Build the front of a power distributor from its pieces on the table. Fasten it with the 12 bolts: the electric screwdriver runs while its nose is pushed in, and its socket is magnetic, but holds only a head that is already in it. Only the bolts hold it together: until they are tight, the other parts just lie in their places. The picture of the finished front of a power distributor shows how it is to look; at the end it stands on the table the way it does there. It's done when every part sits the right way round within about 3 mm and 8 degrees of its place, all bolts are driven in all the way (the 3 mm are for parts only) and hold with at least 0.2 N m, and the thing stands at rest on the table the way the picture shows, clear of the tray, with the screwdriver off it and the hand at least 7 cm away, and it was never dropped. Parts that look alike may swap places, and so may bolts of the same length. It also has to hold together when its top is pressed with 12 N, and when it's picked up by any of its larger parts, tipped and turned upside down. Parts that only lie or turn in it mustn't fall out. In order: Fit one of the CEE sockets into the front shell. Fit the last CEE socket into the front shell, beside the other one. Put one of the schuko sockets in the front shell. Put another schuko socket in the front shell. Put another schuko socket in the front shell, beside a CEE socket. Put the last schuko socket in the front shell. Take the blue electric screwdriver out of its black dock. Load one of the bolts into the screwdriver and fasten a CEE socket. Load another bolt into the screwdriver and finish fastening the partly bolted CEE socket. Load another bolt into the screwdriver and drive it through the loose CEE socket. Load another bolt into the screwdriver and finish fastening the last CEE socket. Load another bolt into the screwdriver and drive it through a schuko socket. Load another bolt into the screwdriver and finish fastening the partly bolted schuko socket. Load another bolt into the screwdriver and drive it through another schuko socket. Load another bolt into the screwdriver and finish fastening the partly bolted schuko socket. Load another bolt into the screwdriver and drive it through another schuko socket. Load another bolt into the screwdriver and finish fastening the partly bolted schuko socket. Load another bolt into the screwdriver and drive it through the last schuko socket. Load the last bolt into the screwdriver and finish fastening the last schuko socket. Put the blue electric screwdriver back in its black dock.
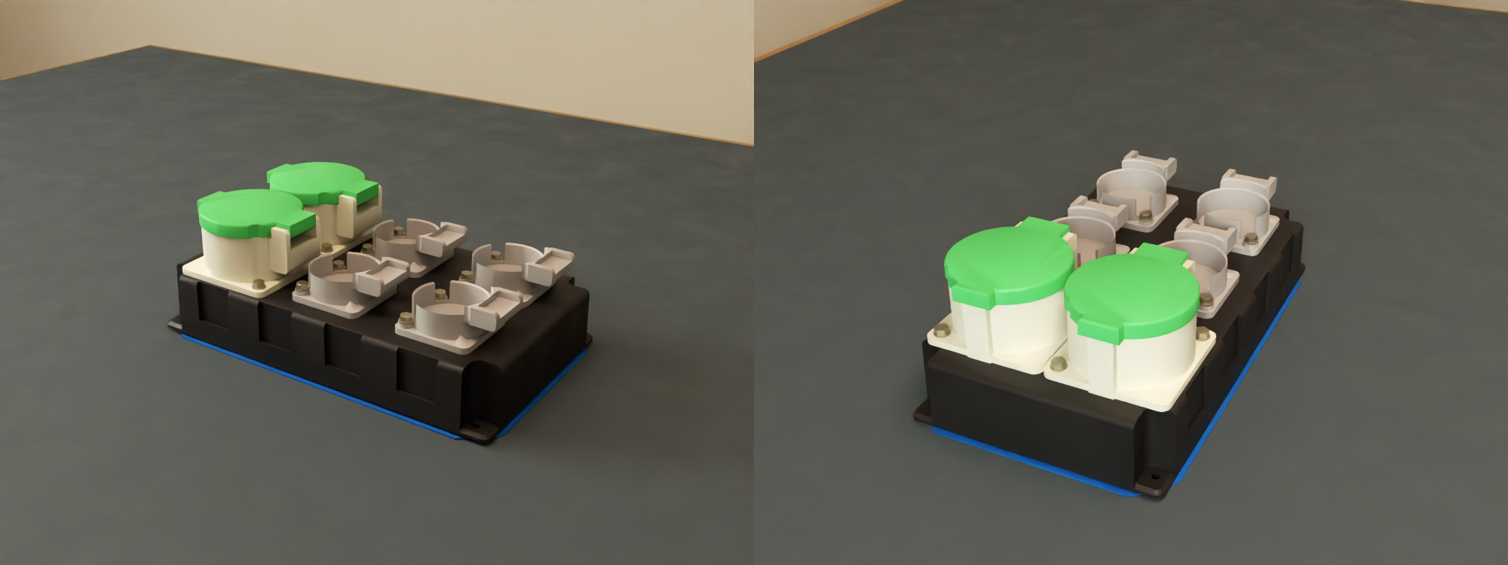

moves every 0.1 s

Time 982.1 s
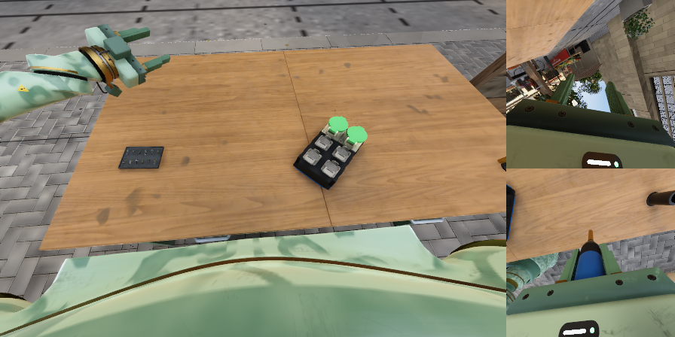C563 R674571303499600500599501510036e637530242 L440558364560513579446433552059e371539259

L528517482522525522500
L526524477520526523500e505516504
L524525473519527524500
L519524470516527525500e503506503
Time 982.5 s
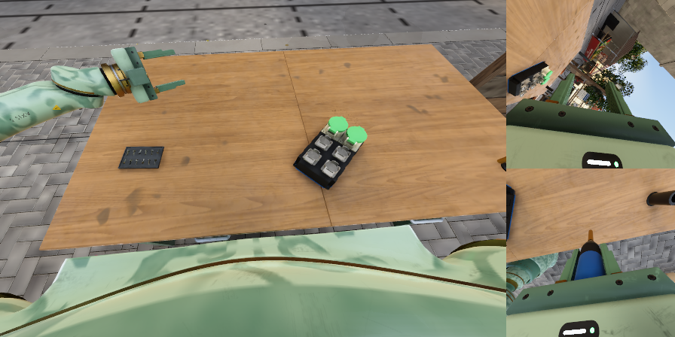C563 R674571303499600500599501510036e637530242 L450569354581518556492409541059e373545261

L513520468514528525500
L504521466511528527500e501493503
L495521469509526528500
L485523473506523529500e500488503
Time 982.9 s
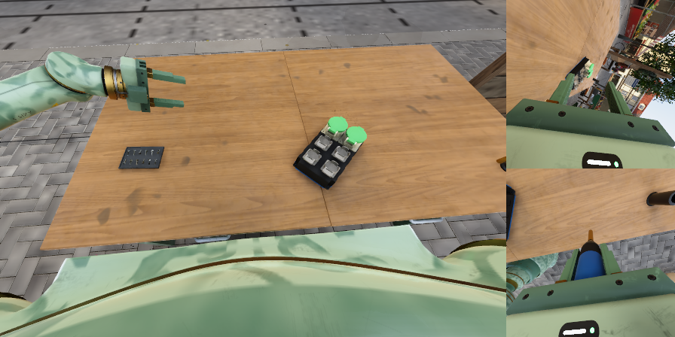C563 R674572304499600500600501510036e637530242 L450579341585545528540411520059e373543262

L477523476503520529500e500489503
L470522480501517529500e500489503
L464519484500515529500
L460516488499512528500e501489503
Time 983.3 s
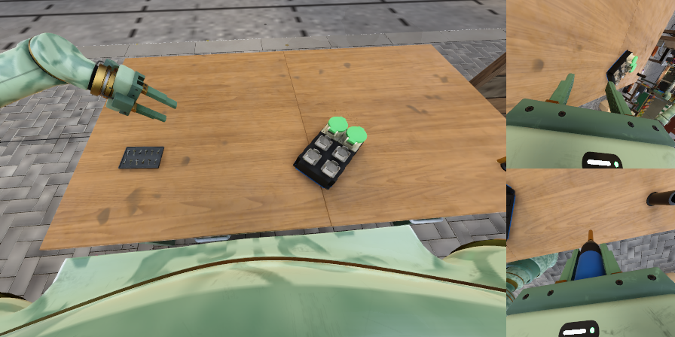C563 R674572304499600500599501510036e637530242 L437588333564576511576435505059e373538263

L458512491499509527500
L458508493498506525500e500491502
L458503495498504524500
L461500497498502522500e501493502
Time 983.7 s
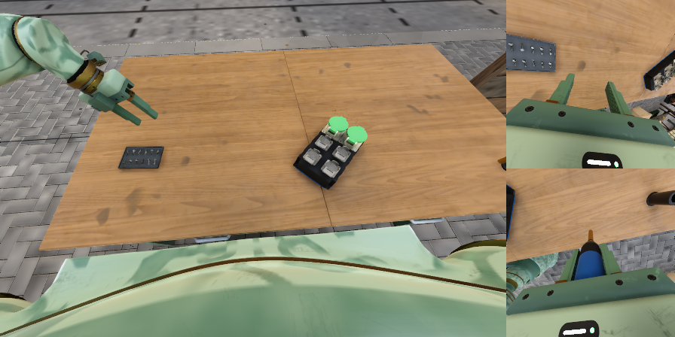C563 R674571303499600500599501510036e637530242 L420590330535594504594465500059e373534263

L464497497498501520500
L467496497498500518500e501494502
L471495498498499515500
L475494499499499513500
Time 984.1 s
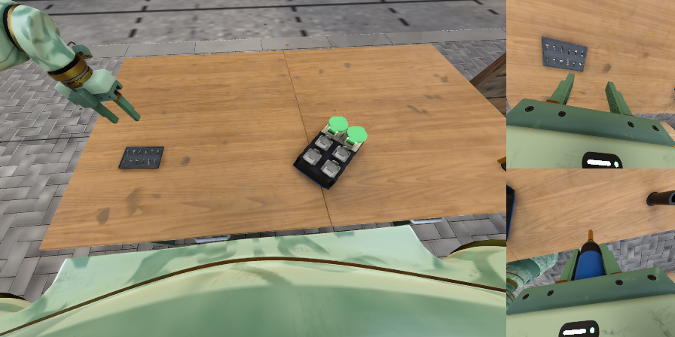C563 R674571303499600500599501510036e637530242 L407589330512599501599488501059e373532263

L479493499499499510500e501496500
L484494498499498508500
L489496499499499506500
L493498499500499504500
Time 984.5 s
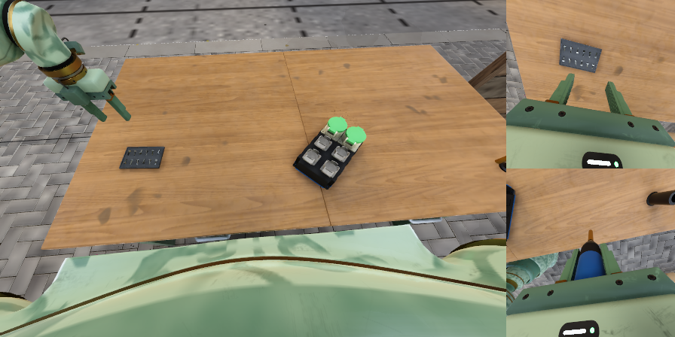C563 R674572304499600500599501510036e637530243 L400588330501600500600499503059e373531264

hold
L499499499500500501500
hold
hold
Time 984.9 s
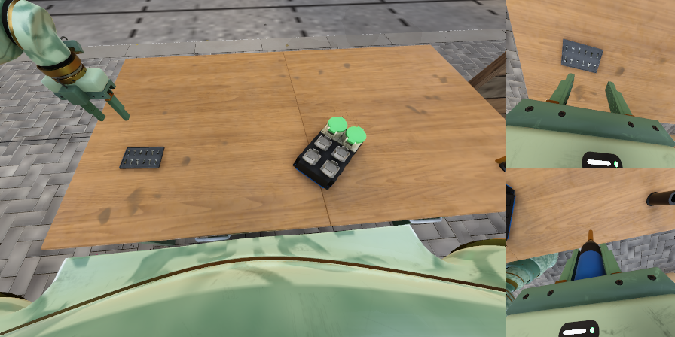C563 R674572304499600500599501510036e637530242 L400588330500600500600500503059e373531264

hold
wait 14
R496498500
R490499501 L500501499
R477499502 L499502499
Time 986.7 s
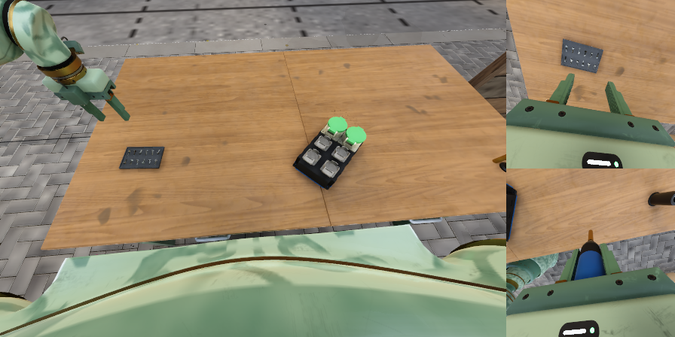C563 R672572304499600500599501510036e637530242 L400588330500600500600500503059e373531264

R462498503 L499503500500500500494
R451497505 L499504500
R447497507e500503494 L499506499
R446496508 L499507499
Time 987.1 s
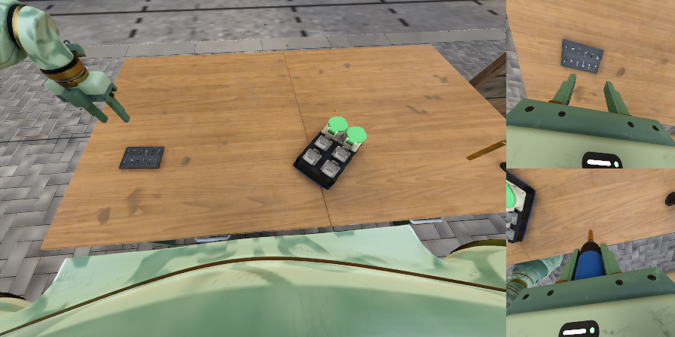C563 R654572306500600500600500510036e638530237 L400590330500600500600500503053e373531264

R445495508 L500508500500500500497
R445494507 L500508500
R446496506 L501511499500500500495
R445497506 L501513499
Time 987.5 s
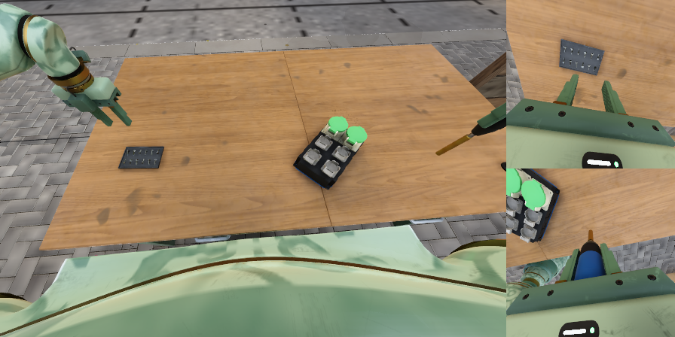C563 R629570309500600500600500510036e637530239 L400594329500600500600500503045e373533264

R445498506 L500515499500500499496
R445498507 L499515499
R445498508 L499515499501500500495
R446498508 L500514500
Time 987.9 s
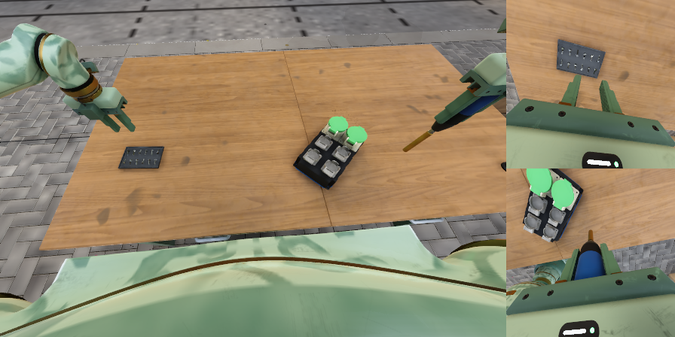C563 R609570312500600500600500510036e636530247 L400599329500600500600500503036e373536264

R447498508e492497532 L500515500500500500496
R448497508 L500514499
R447498508 L500514498500500500496
R446499508e484497539 L500516498
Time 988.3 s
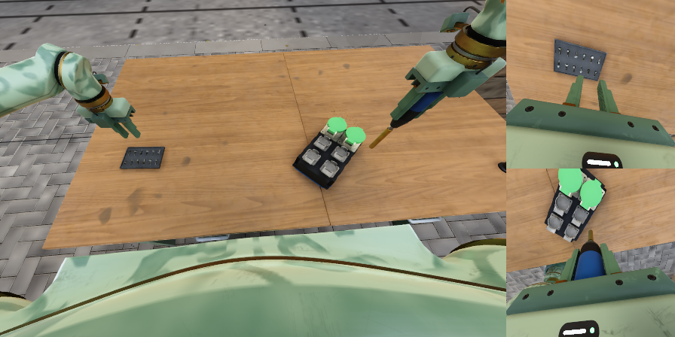C563 R584571316500600499600501510036e632531263 L400608330500600500600500503028e374539265

R446498508 L499515500501500500495
R445497508 L499515500
R445499507 L499514499500500500496
R445499508 L500514500
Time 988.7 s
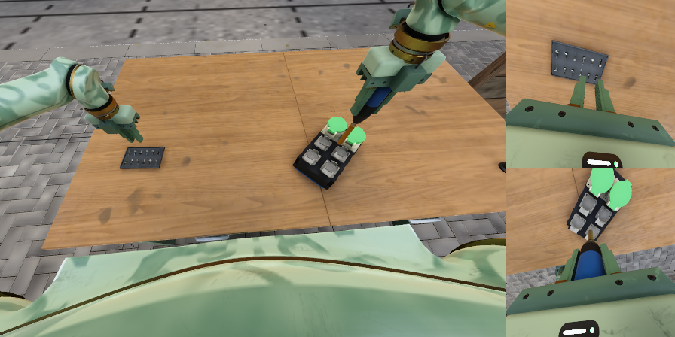C563 R561571320500600499600500510036e622529280 L400615330500600500600500503019e375542265

R445498508 L500514501500500500497
R446496507 L500514501
R449496507 L500513499
R449497507 L500513499
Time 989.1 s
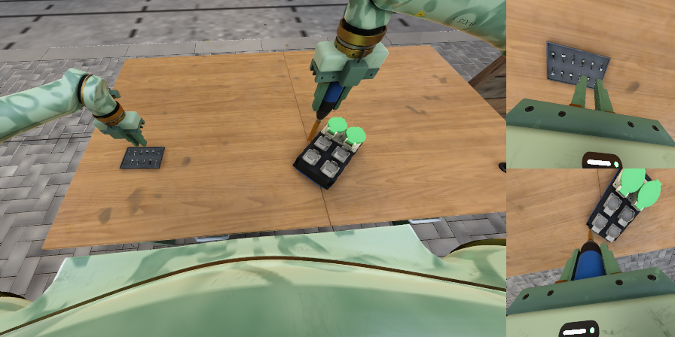C563 R542571322500600499600500510036e607526295 L400620330500600500600500503016e376545266

R448498508 L500513499500500500494
R446499508 L500513499
R446498509 L500511499
R446497509 L500510499
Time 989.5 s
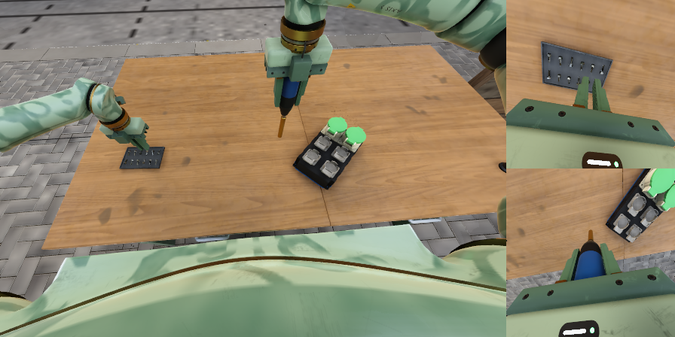C563 R517571326500600499600500510036e587524305 L400626330500600500600500503009e377548266

R446497508 L500509499
R445497508e448501512 L500508499
R445496508 L500506499
R449499507 L500504500
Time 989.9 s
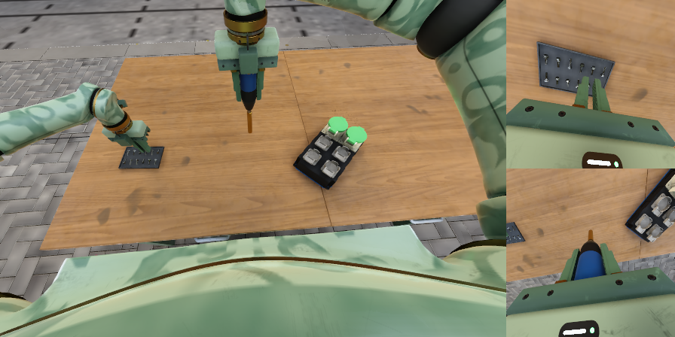C563 R497569329500600499600500510036e565522310 L400628329500600500600500503009e377549266

R456502507 L500502500
R468506505 L500503499
R482507503
R493505501
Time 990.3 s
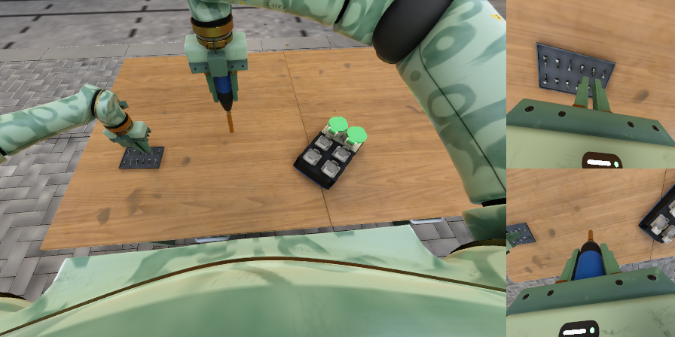C563 R482572331500600499600500510036e551523310 L400630329500600500600500503009e378550266

L501499500
hold
hold
hold
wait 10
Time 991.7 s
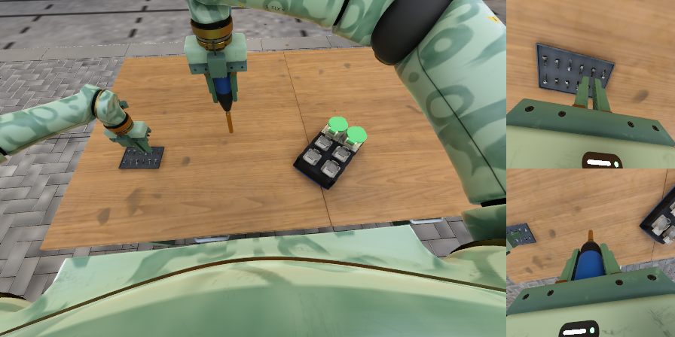C563 R482573331499600499600501510036e551524310 L400630329500600500600500503009e378550267

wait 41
L500501499
L501505500501499500500
L501509500501498500500
L501513500500498500500
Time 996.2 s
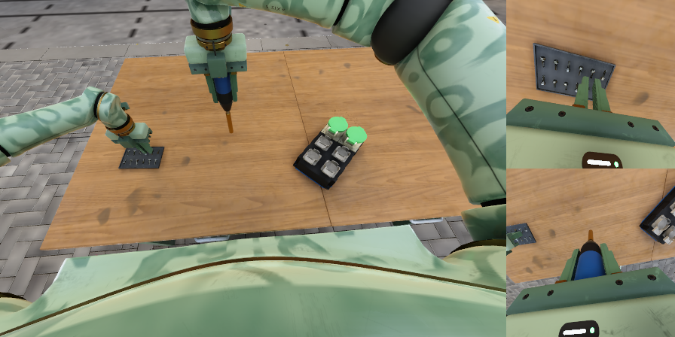C563 R482573331499600499600501510036e551524310 L400632330500600501600500505009e378551267

L501514499500498500500
L501510500
L501506499
L501505499
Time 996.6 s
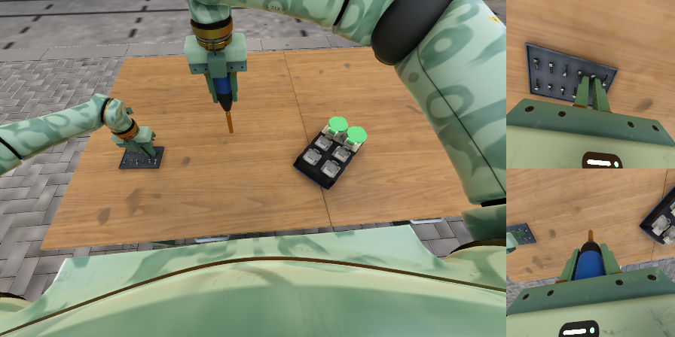C563 R482573331499600499600501510036e551524310 L400637330500600501600499506009e380553267

L501504499
hold
R500499500
L500501499500500500491
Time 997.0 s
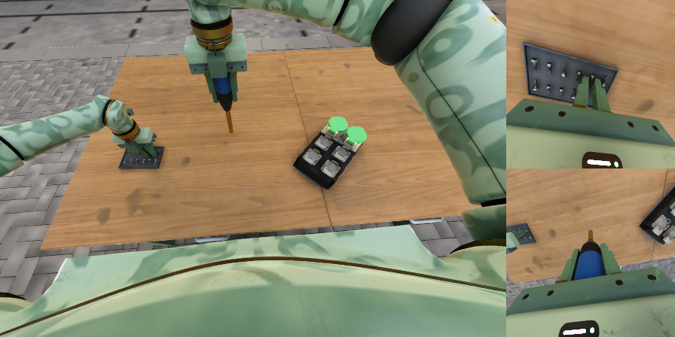C563 R482573331499600499600501510036e550524310 L401637330500600501600500506007e380554267

hold
L500501499
hold
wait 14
L500496499
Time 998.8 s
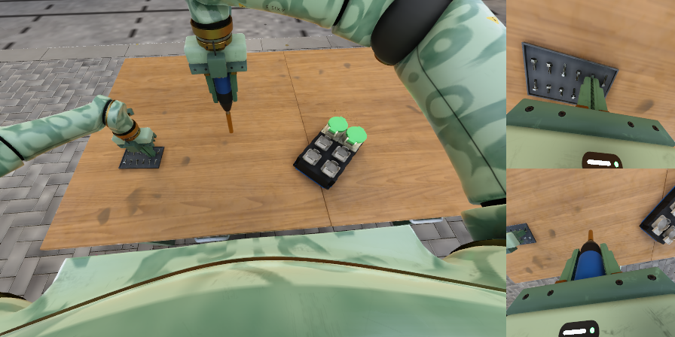C563 R482573331499600499600501510036e550524310 L401637329500600501600500506003e380554267

L501490499500501499500
L508480499502505496500
L518473499503510491500
L530475498505515485500
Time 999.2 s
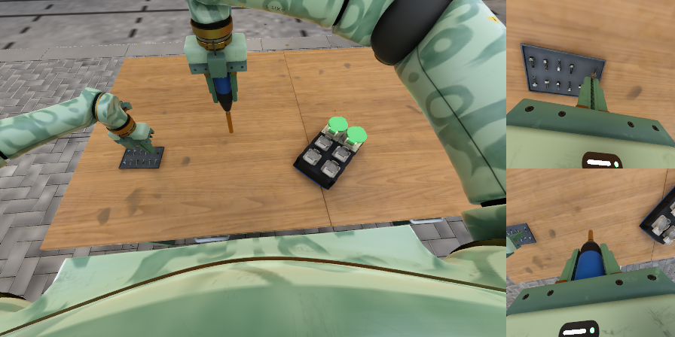C563 R482573331499600499600501510036e550524310 L405629329509600504600491496003e377551265

L542482498507521480500
L549488498510524477500
L553489500513525476500
L553489501516524476500
